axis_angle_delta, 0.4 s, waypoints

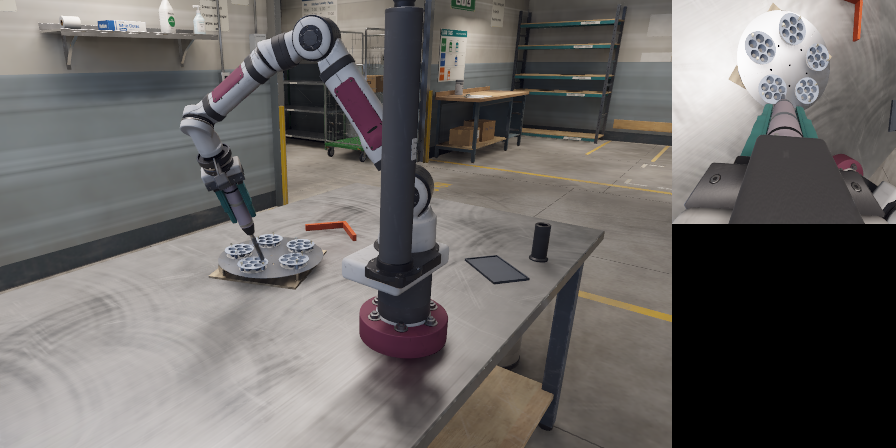R 393 60 181, 10 -44 -89, -64 -71 28, 33. Camera -425 704 510, 61 -72 -33, -77 -64 -1

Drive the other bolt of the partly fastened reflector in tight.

position: 1.4 -0.7 1.3; rotation: 1.00 0.01 0.00 8.5; gripper: 0.1
